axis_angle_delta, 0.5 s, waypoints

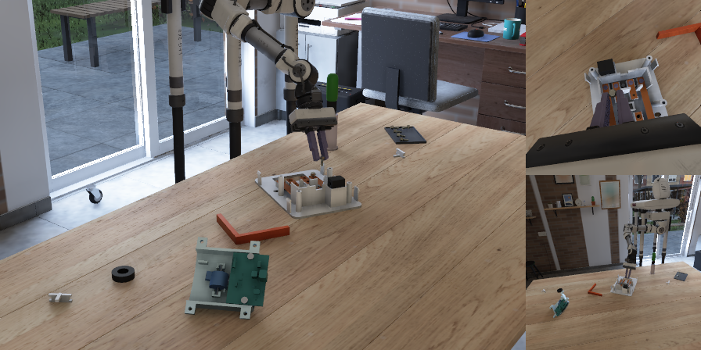R 673 -481 107, 50 -34 -80, -49 -87 7, 13. Base. Camera 1671 -1985 779, -57 73 -37, 79 62 0

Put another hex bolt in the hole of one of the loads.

position: -0.2 -0.8 -4.3; rotation: 0.37 -0.73 -0.57 1.6; gripper: 0.0
base: 0.0 0.0 0.0
